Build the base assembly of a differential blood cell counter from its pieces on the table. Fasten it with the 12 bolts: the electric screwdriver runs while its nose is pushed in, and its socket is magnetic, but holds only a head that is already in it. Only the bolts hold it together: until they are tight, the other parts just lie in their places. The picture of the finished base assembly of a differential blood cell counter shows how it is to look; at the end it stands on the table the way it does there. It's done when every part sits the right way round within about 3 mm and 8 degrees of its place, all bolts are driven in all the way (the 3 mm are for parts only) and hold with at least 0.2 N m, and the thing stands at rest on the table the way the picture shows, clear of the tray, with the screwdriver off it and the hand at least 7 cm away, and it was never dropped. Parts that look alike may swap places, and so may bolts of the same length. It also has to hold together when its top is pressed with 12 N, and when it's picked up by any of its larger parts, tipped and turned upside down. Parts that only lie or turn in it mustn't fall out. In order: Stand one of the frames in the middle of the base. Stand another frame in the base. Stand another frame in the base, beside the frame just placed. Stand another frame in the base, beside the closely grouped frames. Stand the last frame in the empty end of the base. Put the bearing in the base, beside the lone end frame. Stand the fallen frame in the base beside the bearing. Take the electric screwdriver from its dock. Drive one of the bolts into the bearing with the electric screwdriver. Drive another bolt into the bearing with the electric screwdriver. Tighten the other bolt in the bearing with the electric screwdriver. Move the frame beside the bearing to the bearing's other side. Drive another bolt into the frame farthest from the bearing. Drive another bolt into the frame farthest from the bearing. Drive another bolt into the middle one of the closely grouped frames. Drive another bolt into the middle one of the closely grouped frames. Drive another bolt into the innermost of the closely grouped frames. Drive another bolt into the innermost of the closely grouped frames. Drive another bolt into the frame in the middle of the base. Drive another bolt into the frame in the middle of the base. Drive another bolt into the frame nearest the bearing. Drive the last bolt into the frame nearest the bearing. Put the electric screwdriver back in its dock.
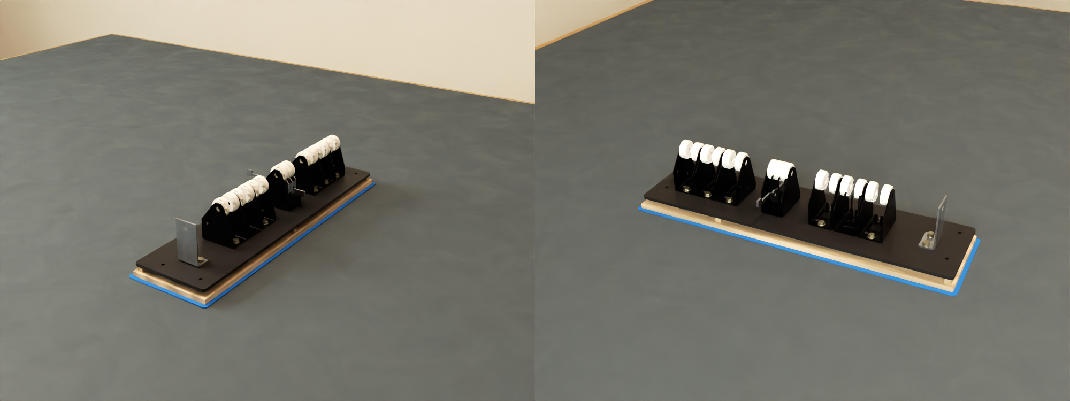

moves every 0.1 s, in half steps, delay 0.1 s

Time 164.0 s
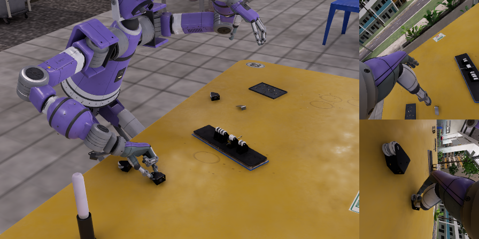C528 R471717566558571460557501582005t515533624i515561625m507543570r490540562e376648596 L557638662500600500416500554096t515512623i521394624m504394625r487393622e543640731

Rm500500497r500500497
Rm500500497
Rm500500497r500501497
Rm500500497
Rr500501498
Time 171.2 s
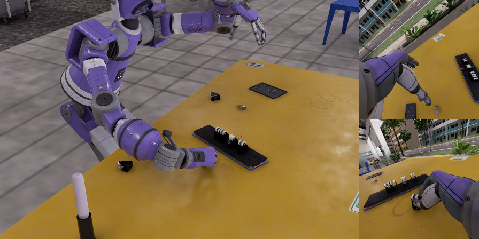C528 R516713581513566574599486495005t515533624i515561625m507544563r490543556e434671592 L557638662500600500416500554096t515512623i521394624m504394625r487393622e543640731

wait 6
Rt500504499i500497499
Rt500499500i500501500
hold
Rt500498500i500501500
Rt500498500i500502500
Rt500497500i500503500
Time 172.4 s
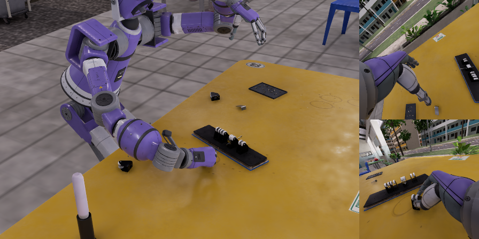C528 R516713581513566574599486495008t515530624i515563625m507544563r490543556e434671592 L557638662500600500416500554096t515512623i521394624m504394625r487393622e543640731

Rt500494500i500506500m500498503r500499504
Rm500500506r500498506
Rm499500506r500497507
Rm499500506r500499506
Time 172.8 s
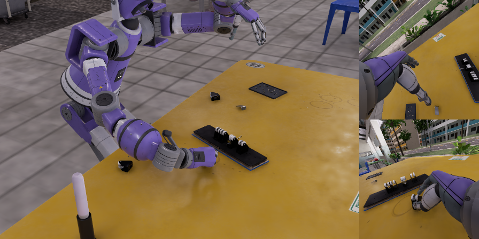C528 R516713581513566574599486495016t515525624i515569625m507544567r490541560e434671592 L557638662500600500416500554096t515512623i521394624m504394625r487393622e543640731

Rm500500505r500500504
Rm500499503
Rm500500502r500500501
Rm500500502r500500501
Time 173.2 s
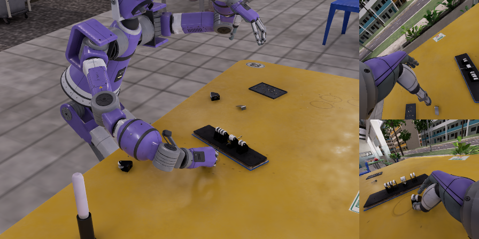C528 R516713581513566574599486495017t515524624i515570625m506543574r490540566e434671592 L557638662500600500416500554096t515512623i521394624m504394625r487393622e543640731

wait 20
R499492496
R497478488
R497462480495498505500
R498450478485494514500
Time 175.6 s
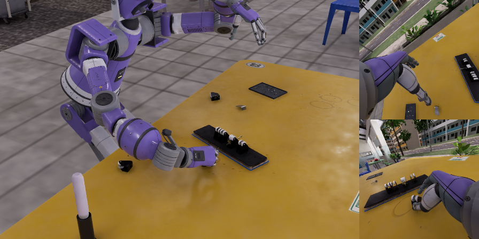C528 R516709579512567574599487495017t515524624i515570625m506543574r490540566e435668592 L557638662500600500416500554096t515512623i521394624m504394625r487393622e543640731

R503454487474490526500
R504470501462488533500
R506486513451490532500
R503490518443494526500
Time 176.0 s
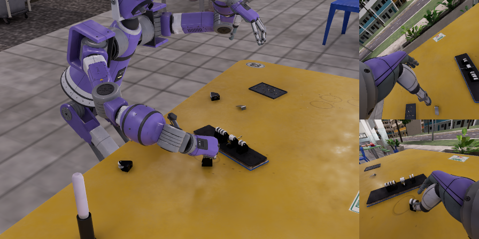C528 R516703577492583555600508503017t515524624i515570625m507543574r490540566e436658590 L557638662500600500416500554096t515512623i521394624m504394625r487393622e543640731

R501490518440498515500e456452483
R501492520439500504500
R499494519439502496500
R497496519439502488500
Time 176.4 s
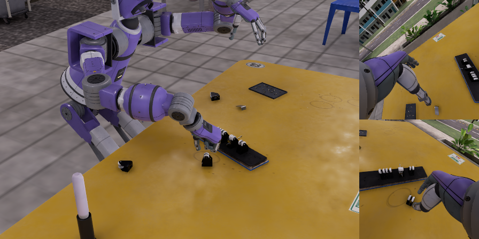C528 R516702579486597520599515498017t515524624i515570625m506543574r490540566e426650587 L557638662500600500416500554096t515512623i521394624m504394625r487393622e543640731

R495494518444502478500
R495496518449500473500
R496504516460498474500
R501518512476498482500
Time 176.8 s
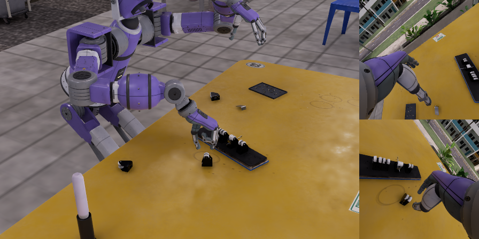C528 R515701582501598481600498494017t515524624i515570625m507543574r490540566e416649586 L557638662500600500416500554096t515512623i521394624m504394625r487393622e543640731

R502520506489498491500
R501512502495500497500
hold
hold
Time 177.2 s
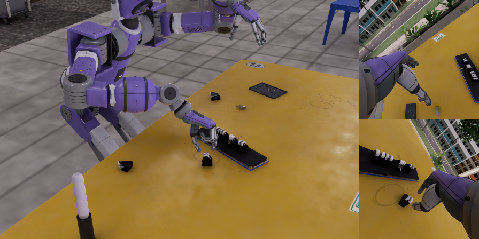C528 R516704582507596474599491495017t515524624i515570625m507543574r490540566e414650586 L557638662500600500416500554096t515512623i521394624m504394625r487393622e543640731

hold
hold
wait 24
R500504500
R501514502e502498499
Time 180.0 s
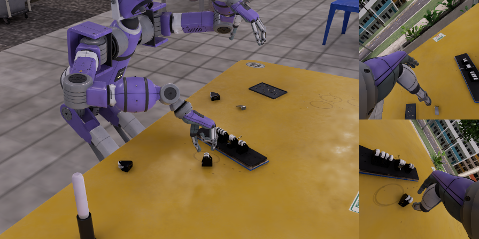C528 R516704582507596474600491495017t515524624i515570625m507543574r490540566e415651586 L557638662500600500416500554096t515512623i521394624m504394625r487393622e543640731

R501522502499498498500
R502524501
R501522498
R501520498
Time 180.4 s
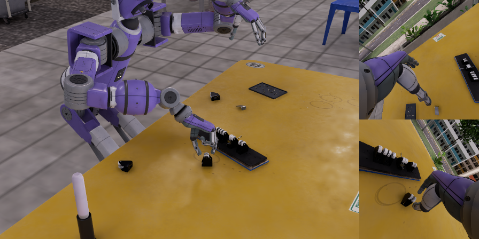C528 R516709582508596473599491496017t515524624i515570625m506543574r490540566e415652586 L557638662500600500416500554096t515512623i521394624m504394625r487393622e543640731

R501516498
R501512498
R499510498
R500506500
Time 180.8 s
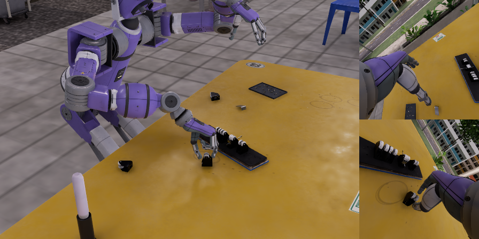C528 R516712582508596473599491496017t515524624i515570625m507543574r490540566e415653586 L557638662500600500416500554096t515512623i521394624m504394625r487393622e543640731

R500504500
hold
R500500500
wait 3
Rt500502500i499499500
Rt500505500i499495500
